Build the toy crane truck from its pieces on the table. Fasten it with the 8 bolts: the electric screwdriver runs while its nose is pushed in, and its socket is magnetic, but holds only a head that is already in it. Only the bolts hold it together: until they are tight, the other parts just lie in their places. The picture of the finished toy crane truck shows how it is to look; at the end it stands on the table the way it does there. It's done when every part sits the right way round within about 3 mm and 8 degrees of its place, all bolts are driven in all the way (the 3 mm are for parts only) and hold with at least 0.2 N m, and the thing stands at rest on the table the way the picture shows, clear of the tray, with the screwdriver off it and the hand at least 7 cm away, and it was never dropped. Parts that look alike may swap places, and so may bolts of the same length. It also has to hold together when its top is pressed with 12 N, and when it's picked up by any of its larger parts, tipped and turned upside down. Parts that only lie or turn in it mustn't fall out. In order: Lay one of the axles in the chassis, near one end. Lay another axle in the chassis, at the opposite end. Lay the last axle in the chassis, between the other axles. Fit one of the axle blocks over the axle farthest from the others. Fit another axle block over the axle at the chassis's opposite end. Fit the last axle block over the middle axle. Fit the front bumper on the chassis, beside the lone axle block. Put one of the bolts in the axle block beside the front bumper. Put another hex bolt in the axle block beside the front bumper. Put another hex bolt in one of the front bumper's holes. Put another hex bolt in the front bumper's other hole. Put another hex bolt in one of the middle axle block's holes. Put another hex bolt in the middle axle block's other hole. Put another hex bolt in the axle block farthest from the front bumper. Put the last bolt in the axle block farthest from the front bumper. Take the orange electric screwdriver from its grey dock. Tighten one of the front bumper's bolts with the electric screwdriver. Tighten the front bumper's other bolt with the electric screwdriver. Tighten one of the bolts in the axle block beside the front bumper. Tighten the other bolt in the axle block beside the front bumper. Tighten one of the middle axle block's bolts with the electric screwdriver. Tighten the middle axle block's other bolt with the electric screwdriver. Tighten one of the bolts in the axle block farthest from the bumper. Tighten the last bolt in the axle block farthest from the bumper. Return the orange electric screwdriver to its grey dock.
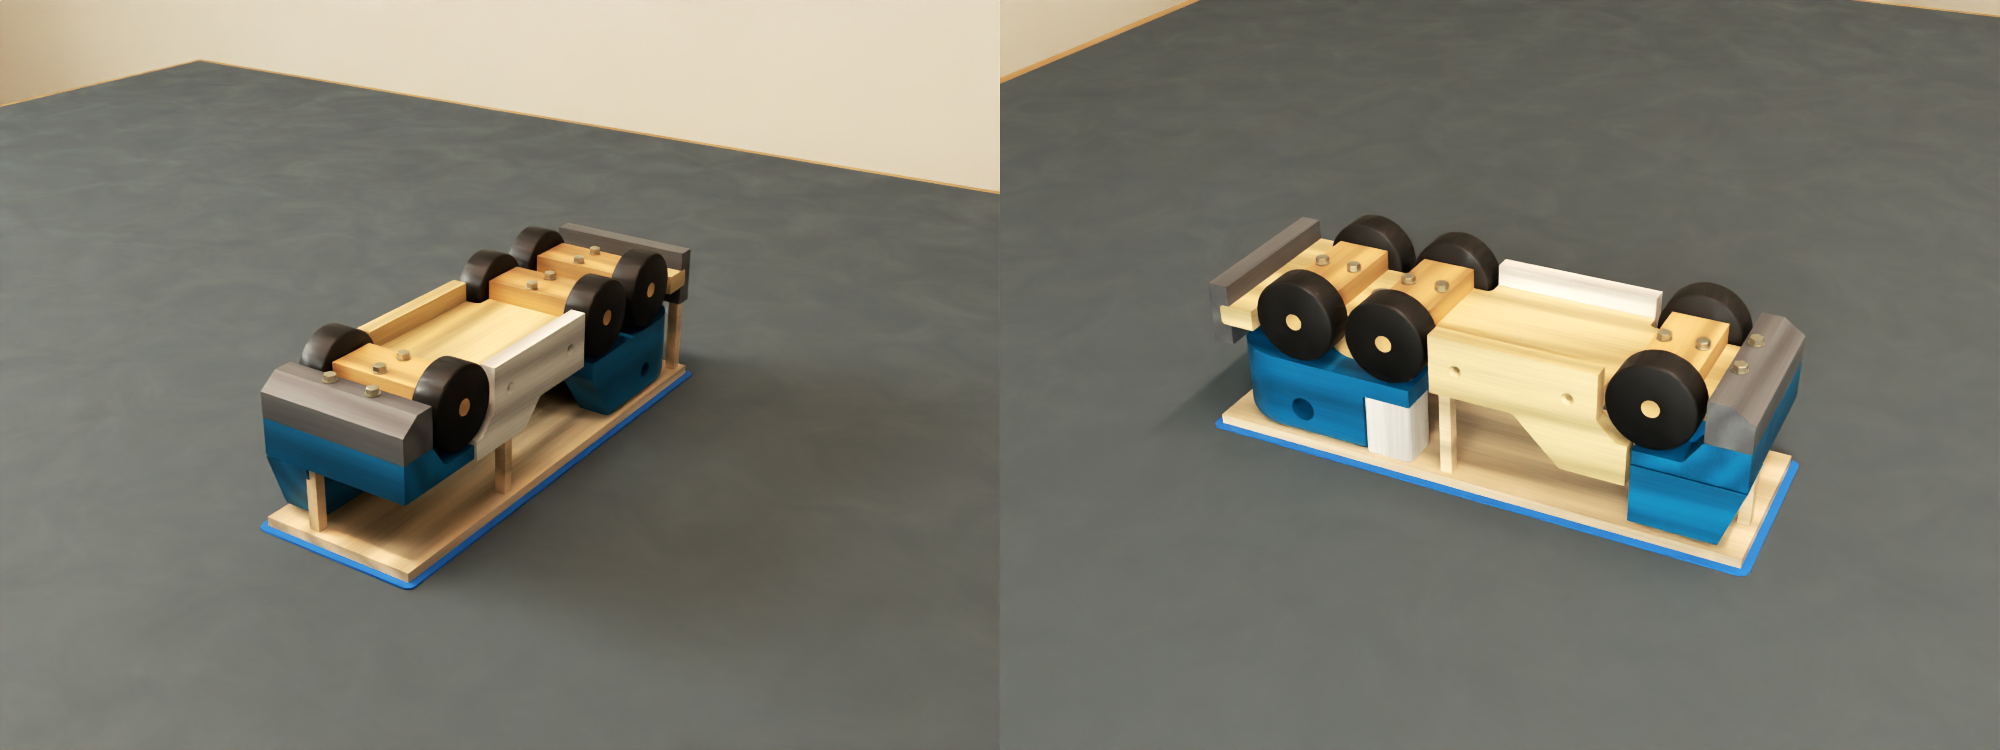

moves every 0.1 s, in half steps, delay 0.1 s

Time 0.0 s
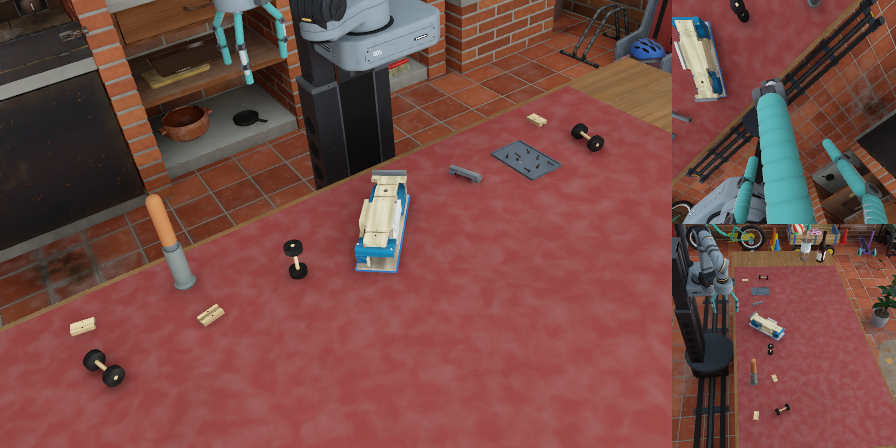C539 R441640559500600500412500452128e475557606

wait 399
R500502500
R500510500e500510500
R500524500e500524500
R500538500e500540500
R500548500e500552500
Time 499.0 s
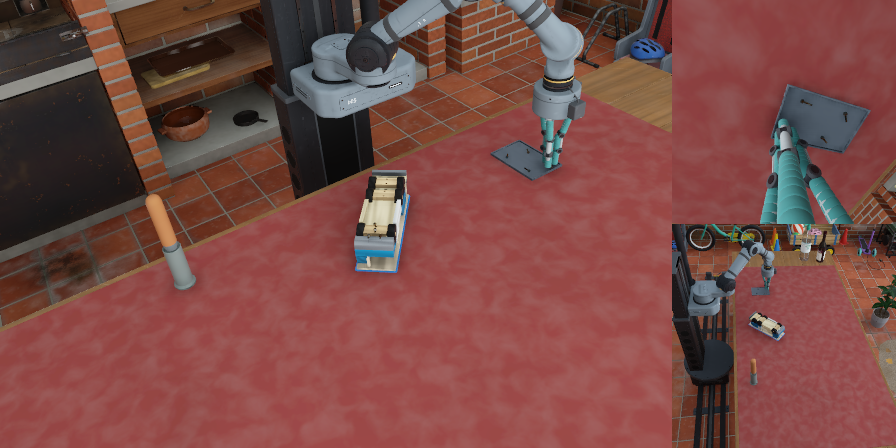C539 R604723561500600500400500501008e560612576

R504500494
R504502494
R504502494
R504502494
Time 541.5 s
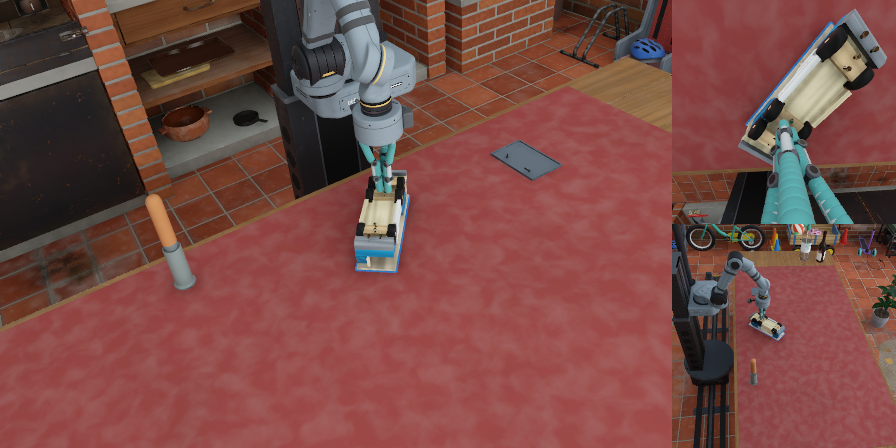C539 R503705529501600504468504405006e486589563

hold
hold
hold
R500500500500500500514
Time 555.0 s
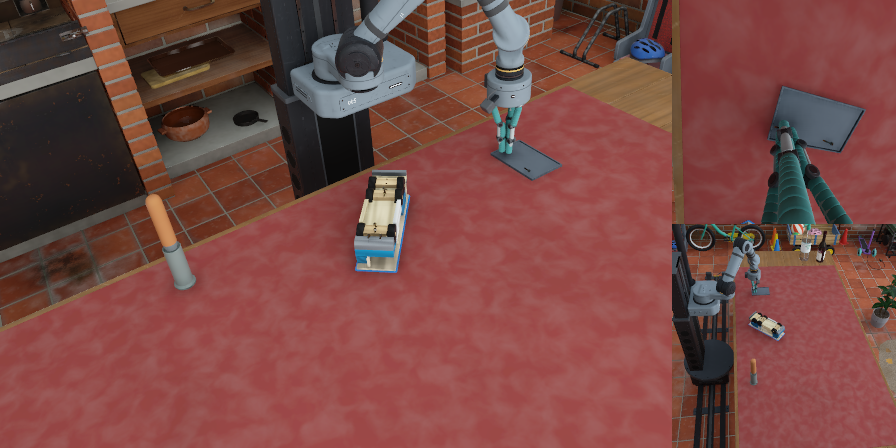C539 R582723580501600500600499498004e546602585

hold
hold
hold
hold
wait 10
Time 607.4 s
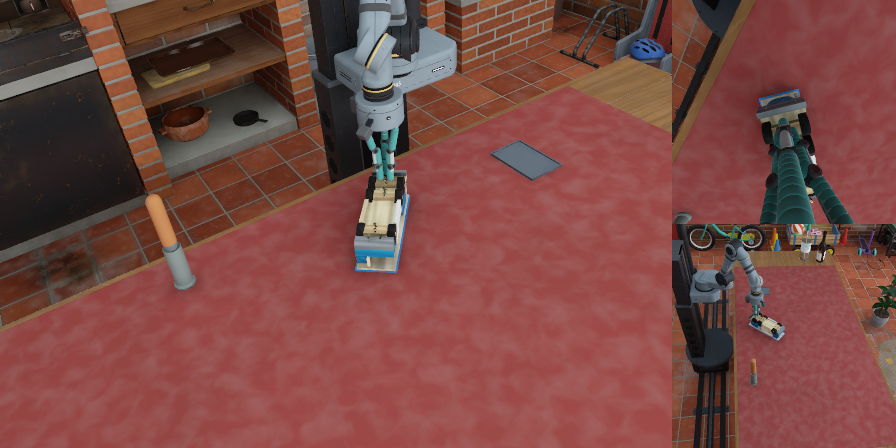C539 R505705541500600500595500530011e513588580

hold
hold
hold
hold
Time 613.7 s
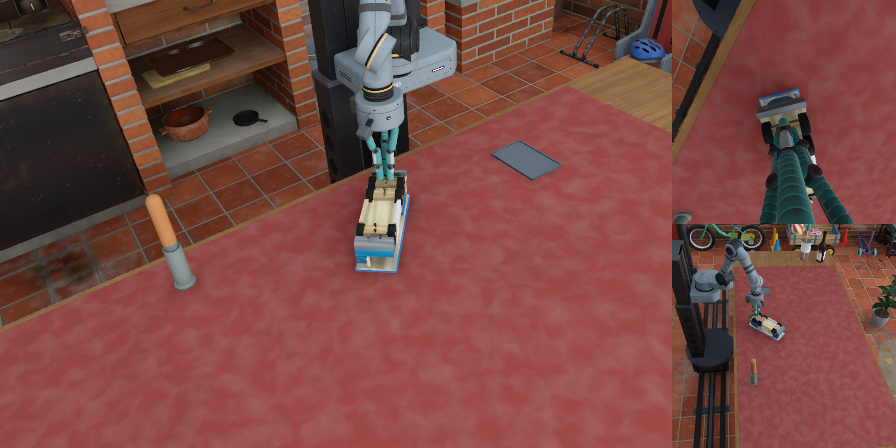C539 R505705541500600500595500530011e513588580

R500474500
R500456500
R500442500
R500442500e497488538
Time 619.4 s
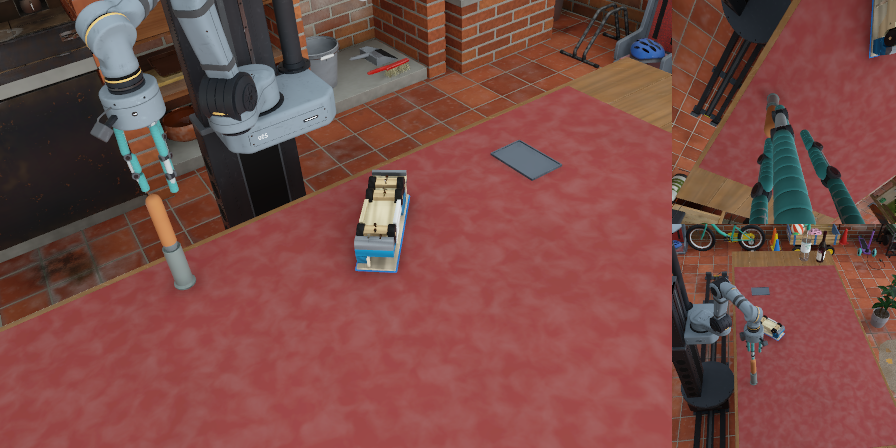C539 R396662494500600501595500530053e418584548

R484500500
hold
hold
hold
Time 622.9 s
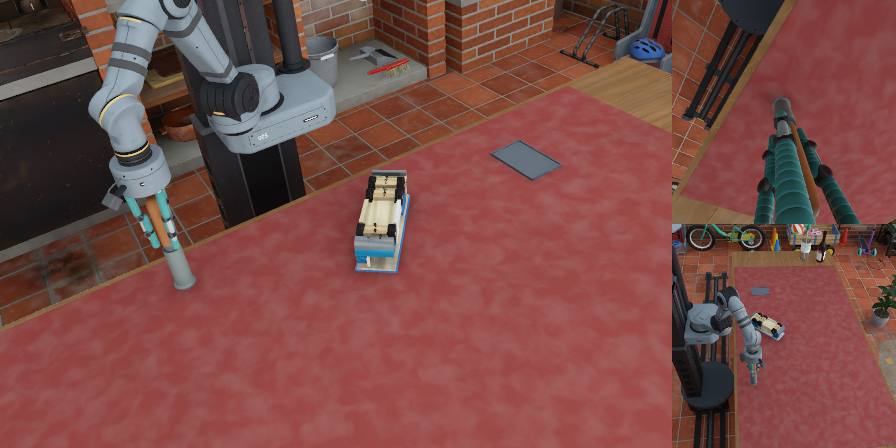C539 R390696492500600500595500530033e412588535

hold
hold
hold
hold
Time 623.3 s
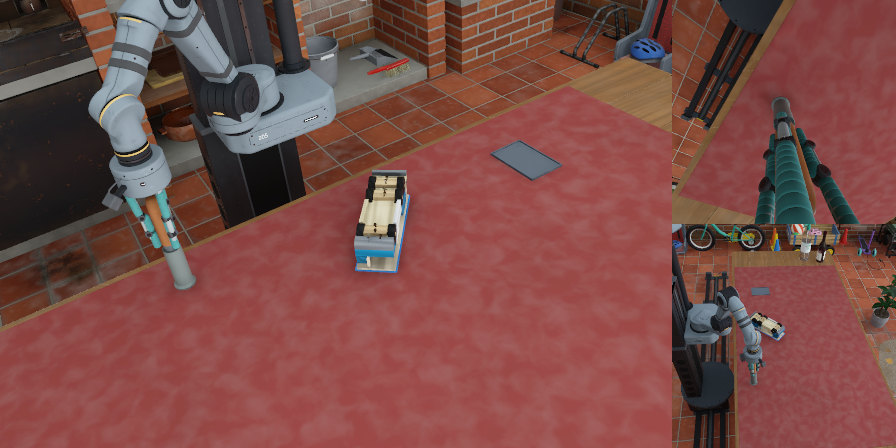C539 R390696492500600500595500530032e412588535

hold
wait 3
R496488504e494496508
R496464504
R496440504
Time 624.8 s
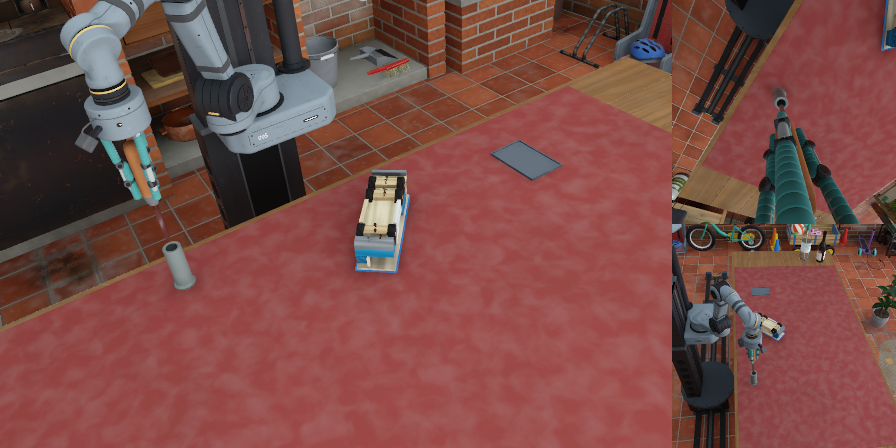C539 R390664492500600500595500530032e414584545

hold
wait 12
R502498500
R518500502500492500500
R542502501500482500500
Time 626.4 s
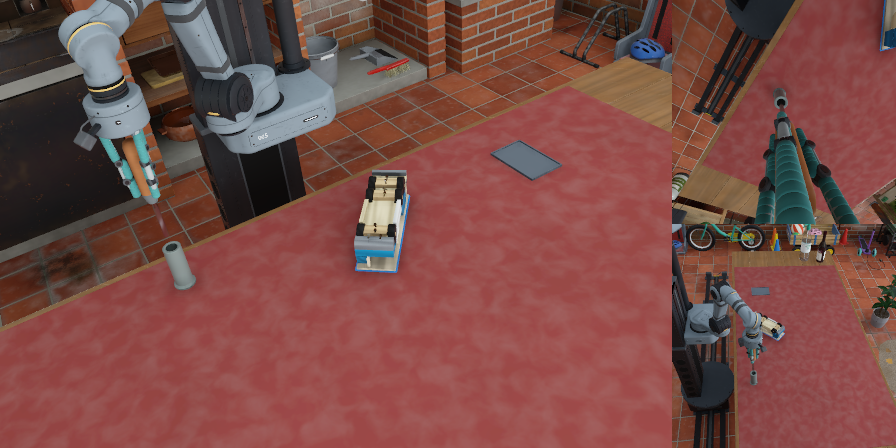C539 R390664492500600500595500530032e414584545

R566502499500472500500
R584502498500464500500
R594504500500462500500
R600504502500460498500
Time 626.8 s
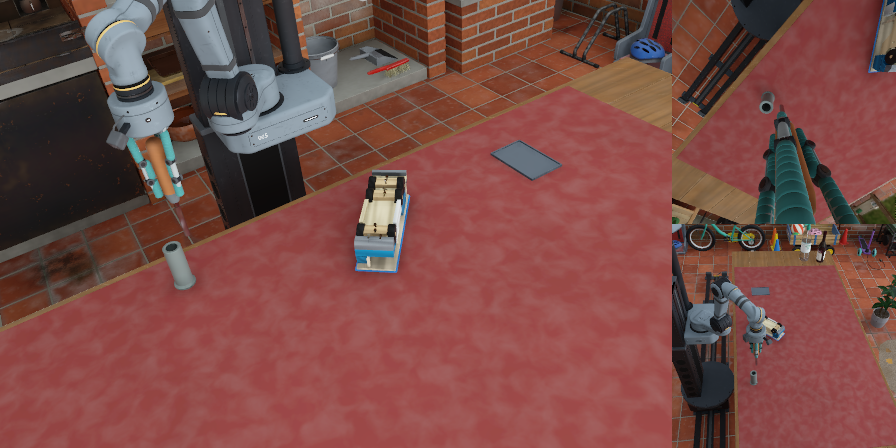C539 R403665492500600500588500548032e421584548

R600504500502458498500
R596504498500458498500
R596506498500460498500
R596504498500460498500e524500496
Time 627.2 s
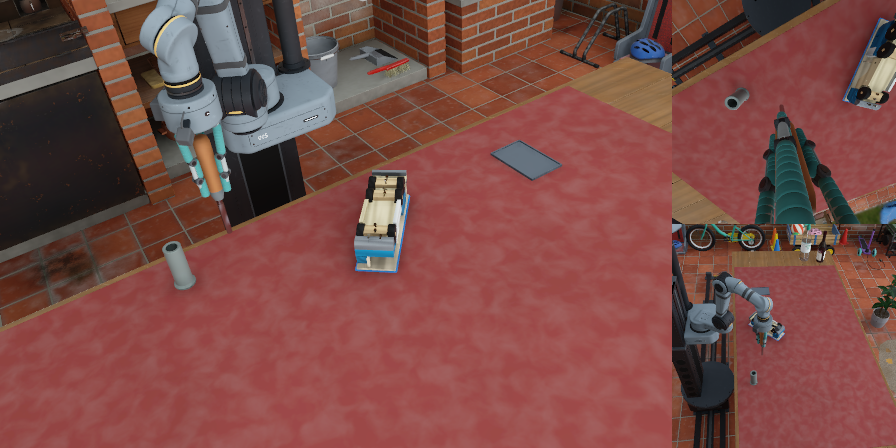C539 R425666492500600500568500573032e429583550

R594504498500460498500
R592504498500460498500
R596504500500460498500
R596506500500458498500
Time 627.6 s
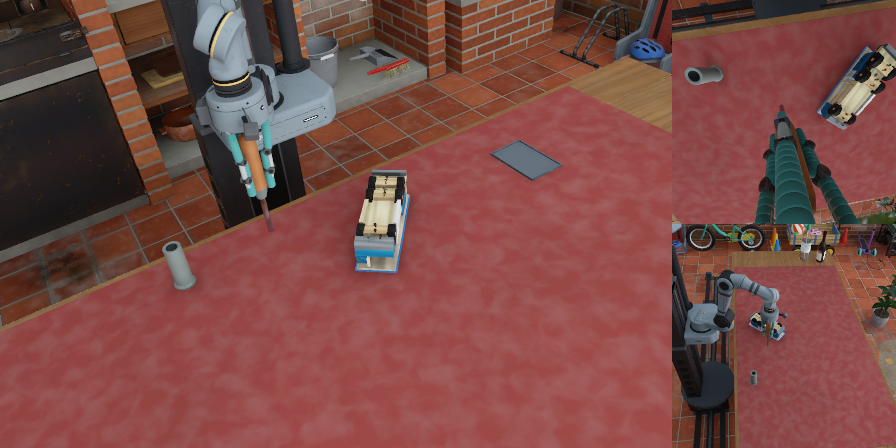C539 R446668491500600501543499590032e436583548

R596508498498458498500
R596510496498460498500
R598510500500460498500
R596508502500458498500
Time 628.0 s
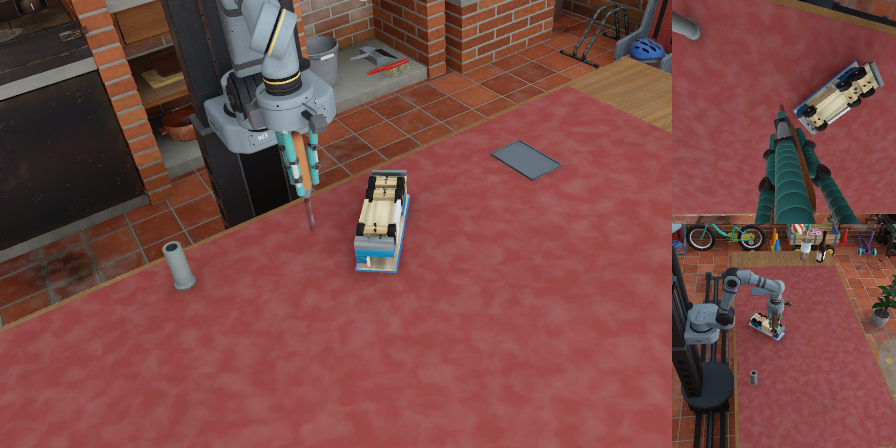C539 R467670491500600501512499599032e445585544

R592506502498460498500
R588504500498462498500
R574502499500468498500
R554502497500476498500
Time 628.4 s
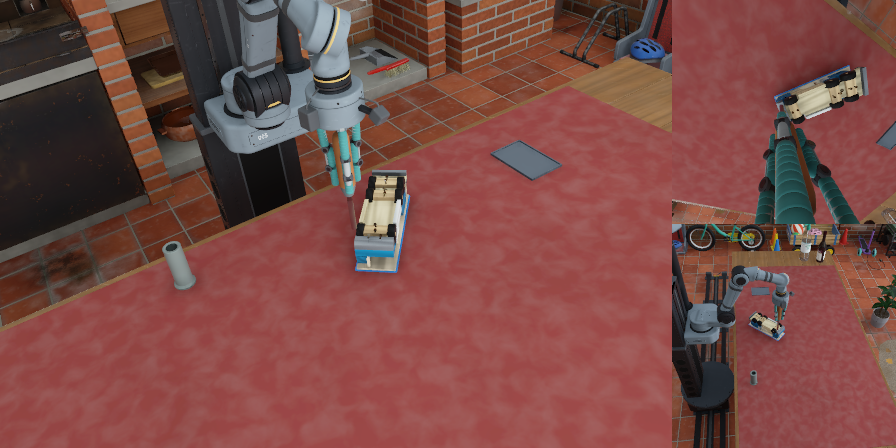C539 R488672491500600501481499598032e456587540

R530500497498488498500
hold
R500496502500500500500
R498498500
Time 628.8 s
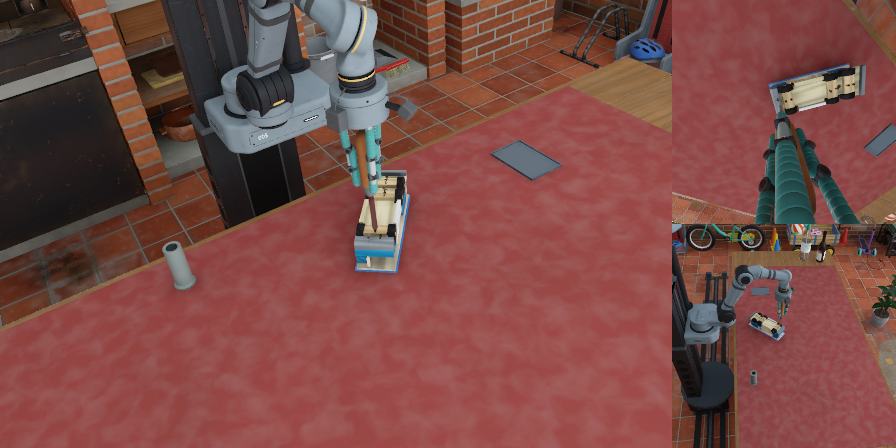C539 R496673491500600500471500596032e461589538

hold
hold
hold
hold
hold
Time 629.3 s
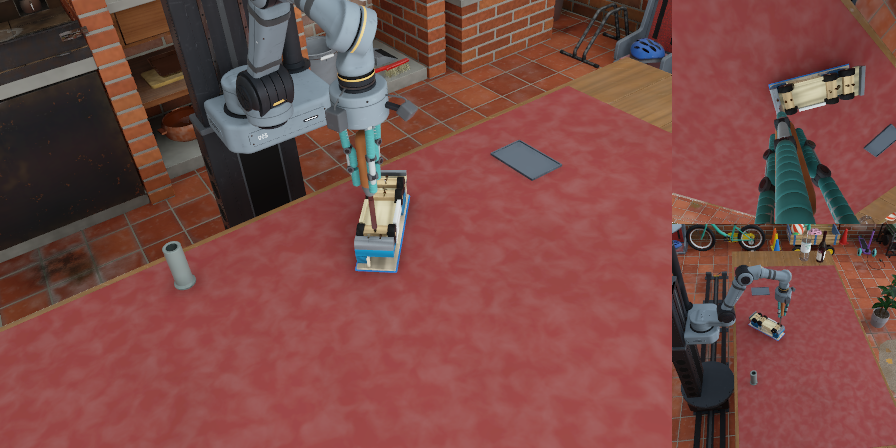C539 R496673491500600501471499596032e461589538

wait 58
R504502498
R508506496498500500500
R512506496
R512506496498500500500
R508506496
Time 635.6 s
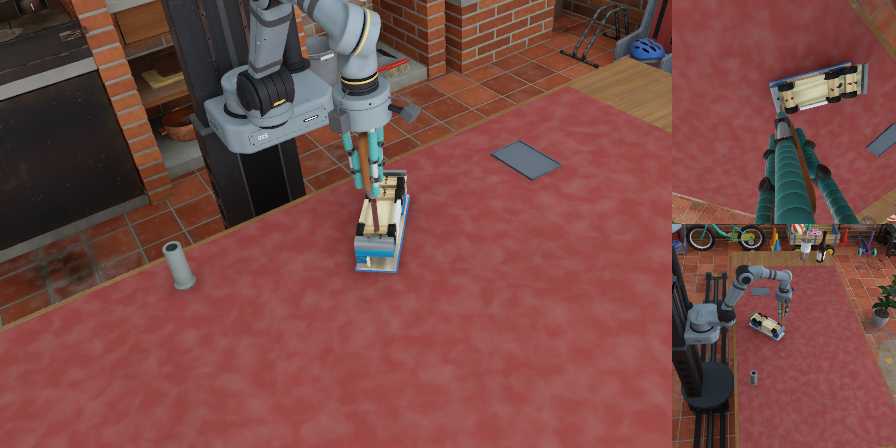C539 R497674490500600500471500596032e462590537

R506506498498500500500
R504504500
R502504502
R500504502
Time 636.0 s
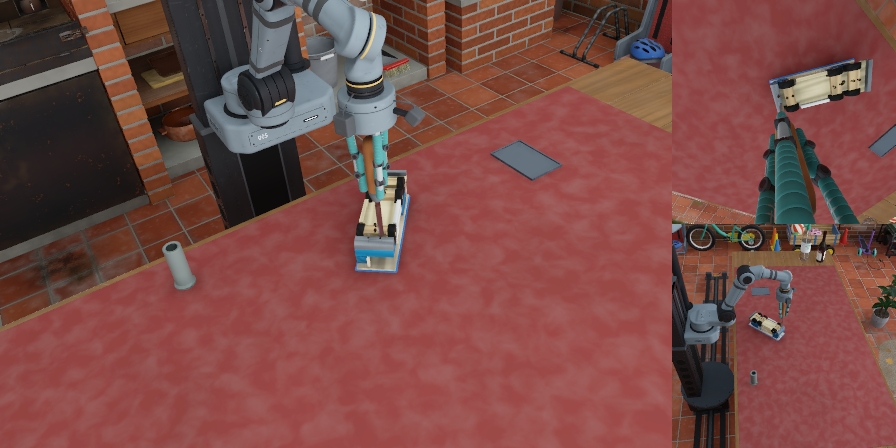C539 R499676490500600499471501596032e464590537

R500502500
R498504500
hold
R498504500
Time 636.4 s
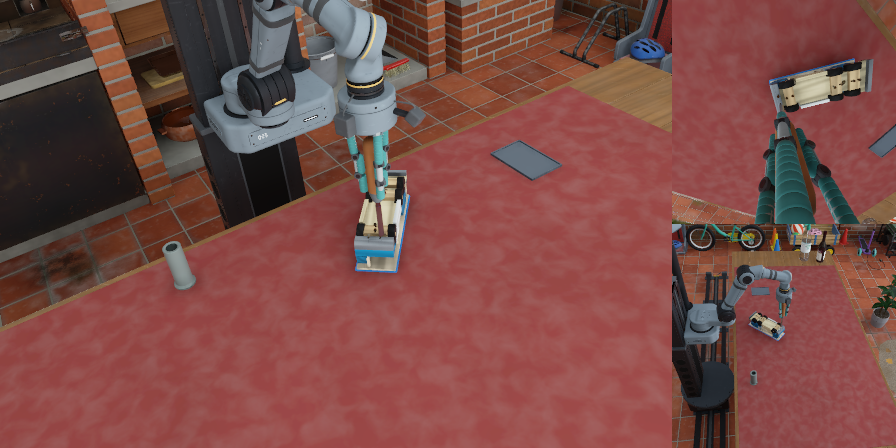C539 R499676490500600499471501596032e464590537

hold
hold
hold
hold
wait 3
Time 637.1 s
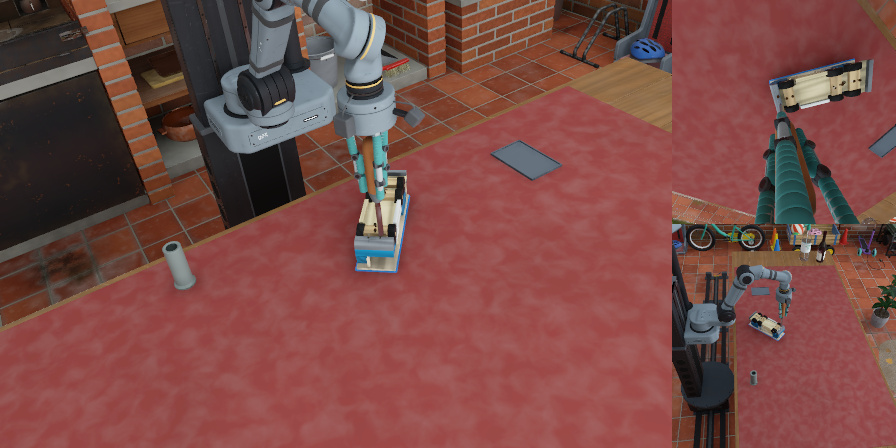C539 R499676490500600499471501596032e464590537

hold
hold
hold
hold
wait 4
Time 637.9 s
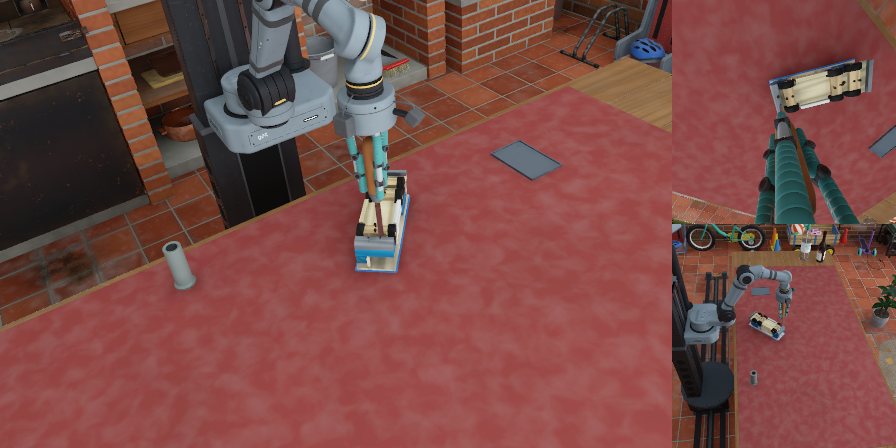C539 R499676490500600499471501596032e464590537

hold
hold
hold
hold
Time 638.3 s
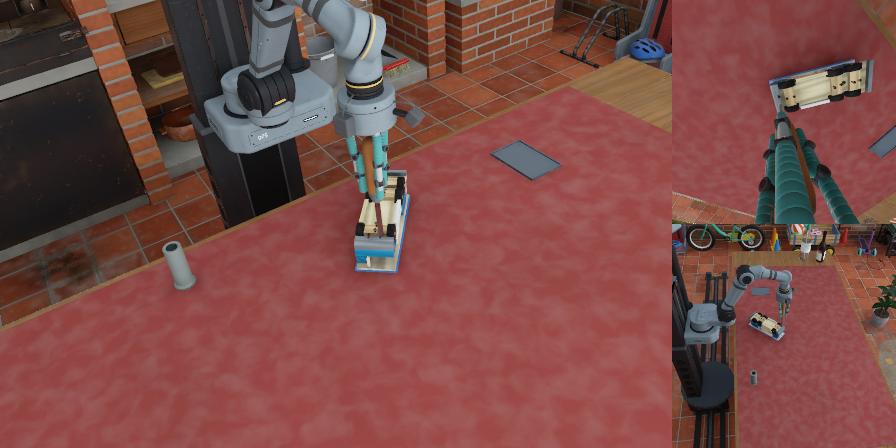C539 R499676490500600499471501596032e464590537

hold
hold
hold
hold
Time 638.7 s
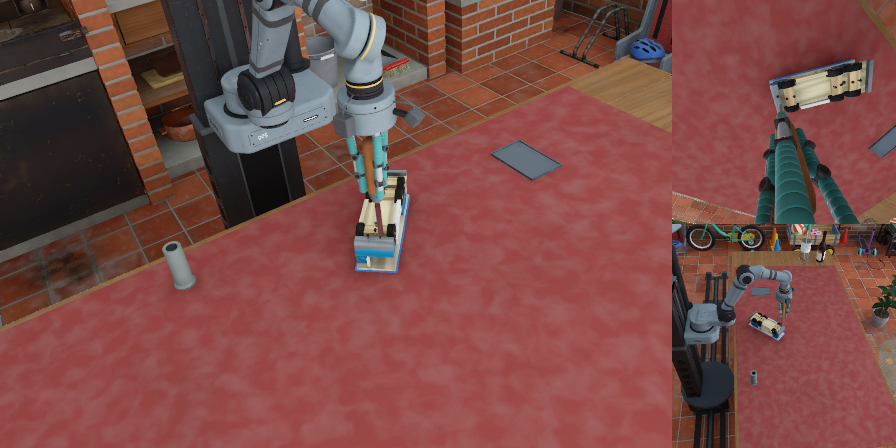C539 R499676490500600499471501596032e464590537

hold
hold
R498506498
hold
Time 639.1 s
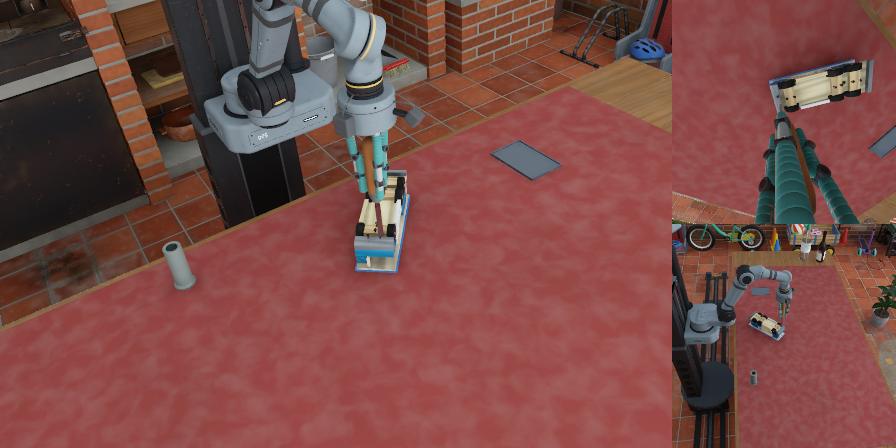C539 R499676490500600499471501596032e464590537

R496508498
R496508500
hold
hold
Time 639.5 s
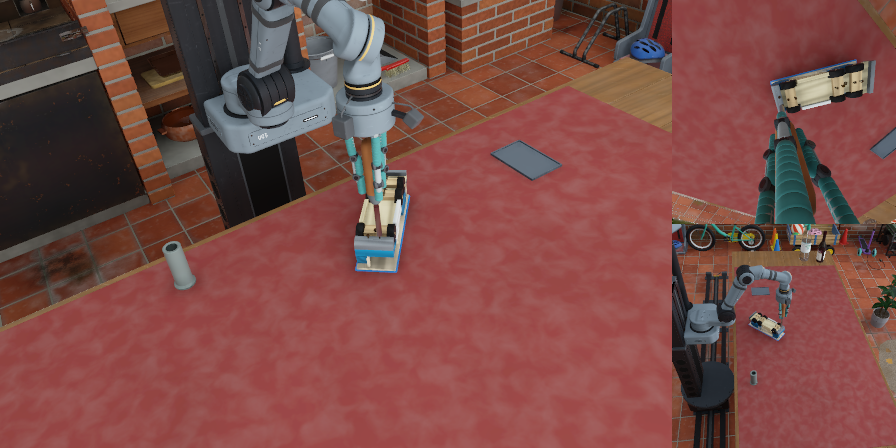C539 R498677490500600498471502596032e463590537

R500508498
R496508500
hold
R500506498
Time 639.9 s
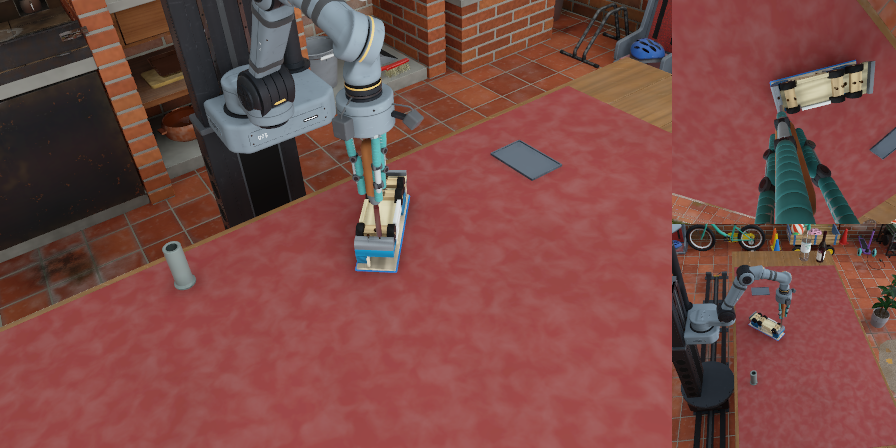C539 R498677490500600499471501596032e463590537

hold
R502506498
R502506500
R502506500
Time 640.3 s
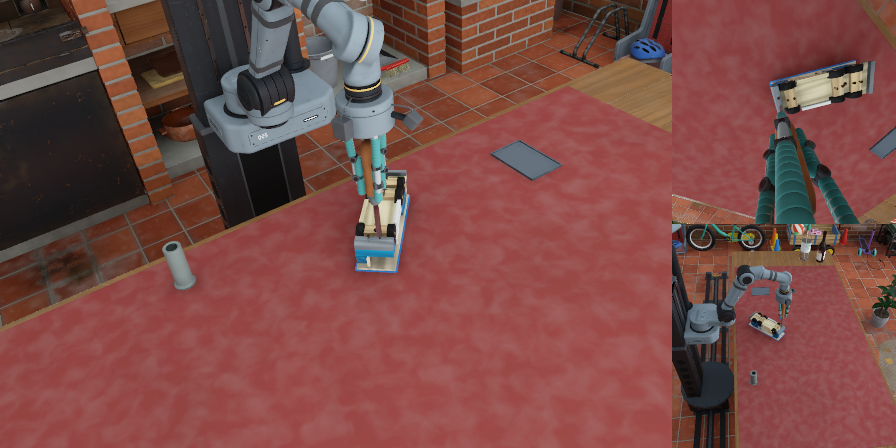C539 R498677490500600499471501596032e464590536

R502508500
R502508502
R500506502
R500506500500500500500
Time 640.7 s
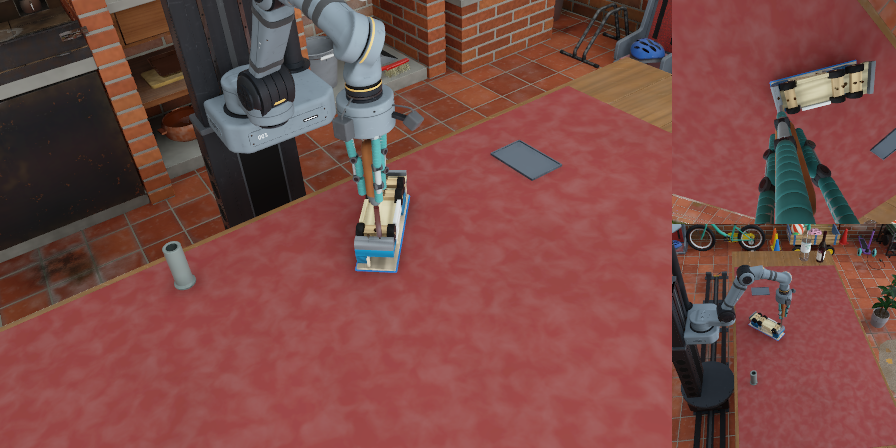C539 R498678490500600499471501596032e464590536

hold
R498508498
hold
R500506498
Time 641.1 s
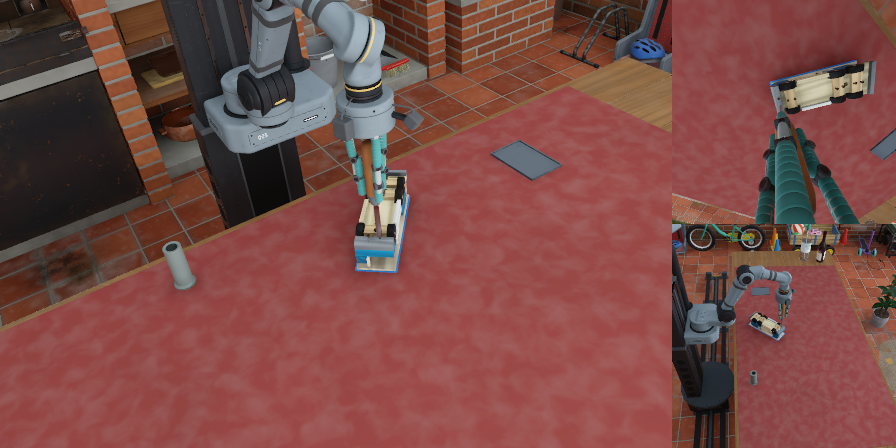C539 R498678490500600498470501596032e463590537

hold
hold
R500508500
hold
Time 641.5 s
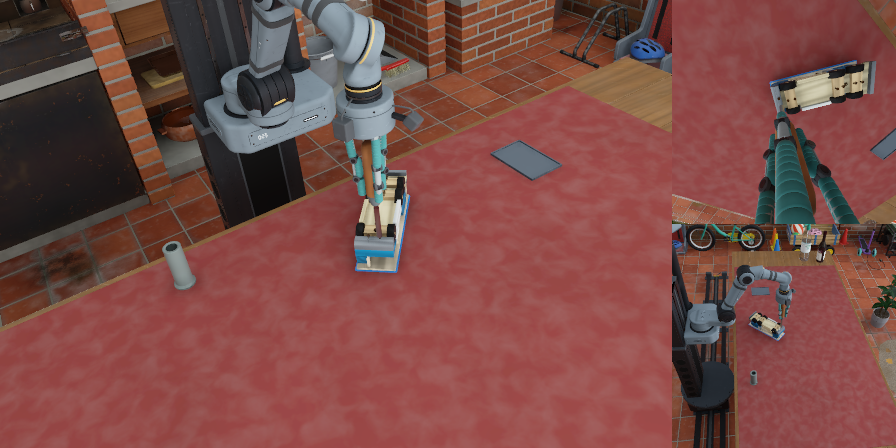C539 R498678490500600499471501596032e464590536

hold
hold
hold
hold
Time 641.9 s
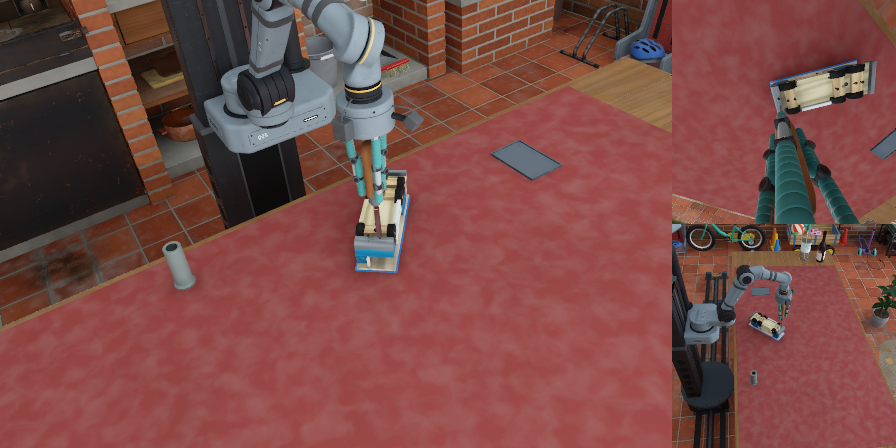C539 R498678490500600498471501596032e464590536

R500508498
hold
hold
hold
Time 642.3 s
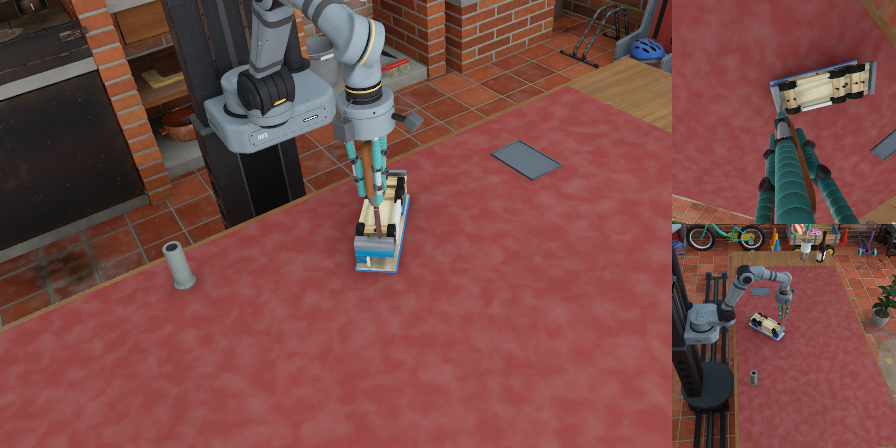C539 R498678490500600499470501596032e464590536

hold
R500508500
hold
hold
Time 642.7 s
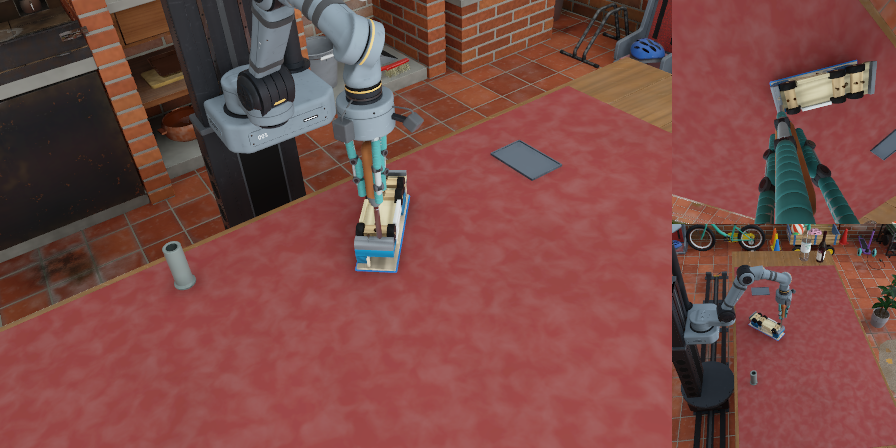C539 R498678490500600499471501596032e464590536

hold
hold
hold
R500508498
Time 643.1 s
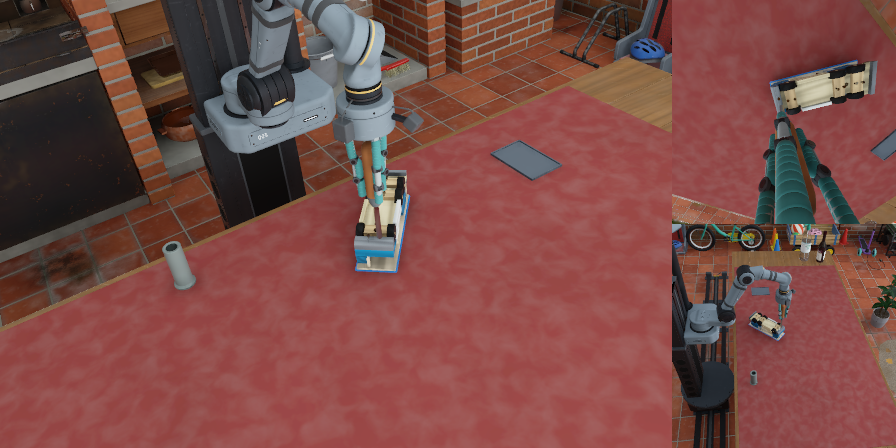C539 R498679490500600498471501596032e464590536

hold
hold
hold
hold
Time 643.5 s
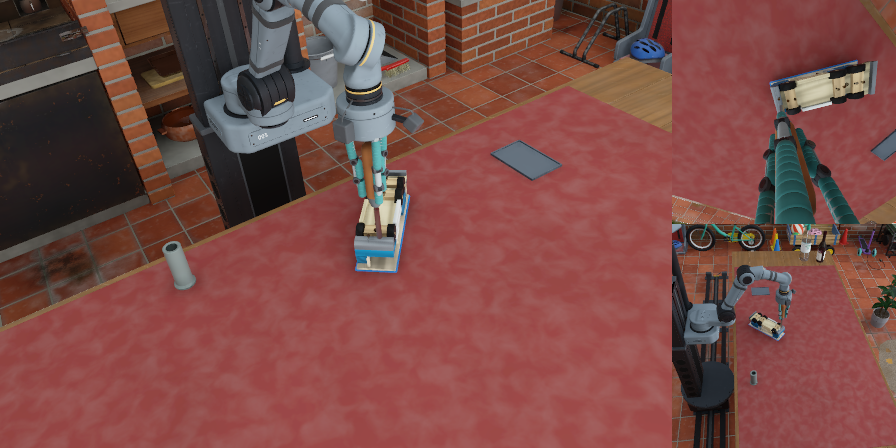C539 R498679490500600499470501596032e464590536

hold
R500508500
hold
hold
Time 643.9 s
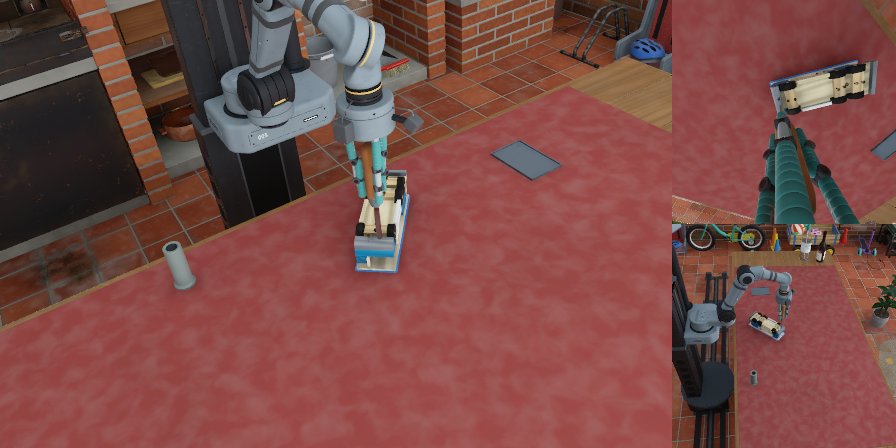C539 R498679490500600499471501596032e464590536

hold
hold
hold
hold
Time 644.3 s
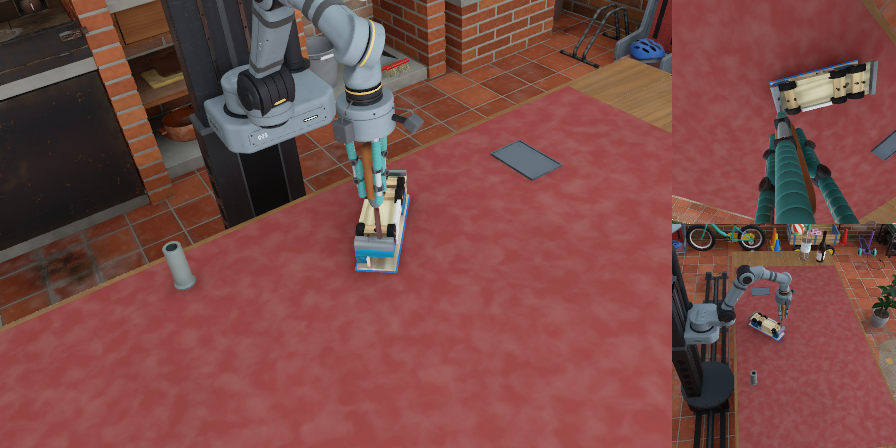C539 R498679490500600498471501596032e464590536

hold
hold
hold
hold
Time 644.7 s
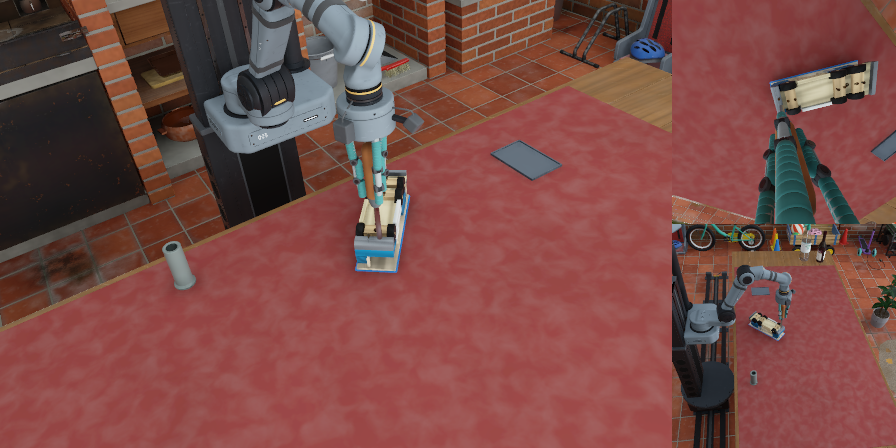C539 R498679490500600498470501595032e464590536

hold
hold
hold
hold
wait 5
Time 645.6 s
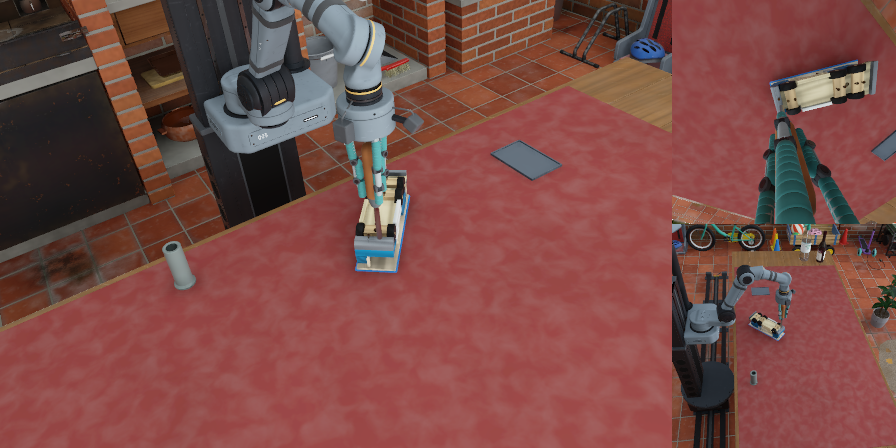C539 R498679490500600498471501596032e464590536

hold
hold
hold
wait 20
R500502498
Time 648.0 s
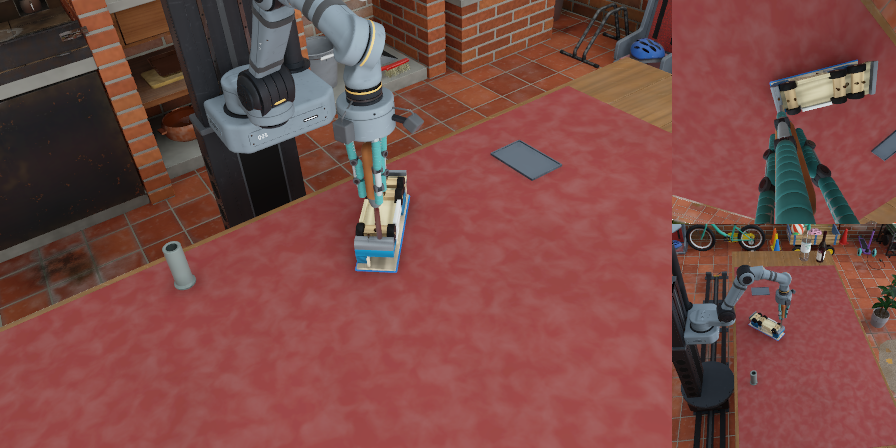C539 R498679490500600498471501596032e464590536

R500486498
R492472500
R474466505
R462470511
